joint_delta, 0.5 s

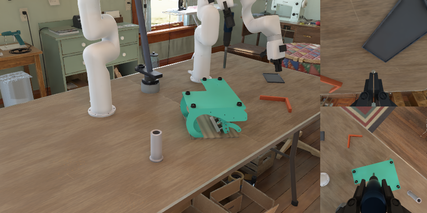R joints 20 -5 21 96 2 68 0, 452 30 425, 26 23 -94, 66 -75 0, 34. L joints -59 -1 13 147 38 27 94, 372 616 94, 35 -4 -94, 11 99 0, 2. Camera 1173 -911 616, -69 58 -43, 64 77 0

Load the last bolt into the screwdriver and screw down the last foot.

R503505505499494495512486 L522456507488422613404498
